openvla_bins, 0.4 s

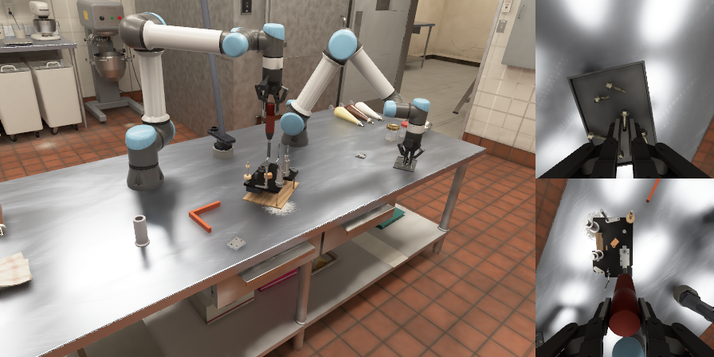R 13 -284 1481, -4 88 48, -92 -21 32, 36. L 684 -90 1844, -4 88 47, 79 32 -53, 10. Camera 775, 4 -89 -46

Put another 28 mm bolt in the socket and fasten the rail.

128 128 128 128 128 128 1 128 128 128 128 128 128 0
